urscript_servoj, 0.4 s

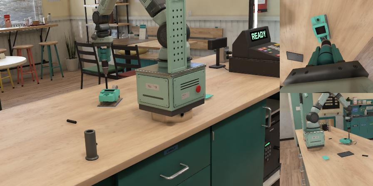R joints -11 32 -11 107 8 41 56, 465 -11 232, 0 -1 -100, 87 50 0, 36. Camera -1038 1251 552, 68 -69 -26, -72 -69 -5
servoj([-0.1917, 0.5509, -0.1914, 1.8754, 0.1373, 0.7202, 0.9721])
rq_move(157)

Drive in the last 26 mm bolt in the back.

servoj([-0.1873, 0.5536, -0.1914, 1.8703, 0.1373, 0.7268, 0.9683])
rq_move(255)
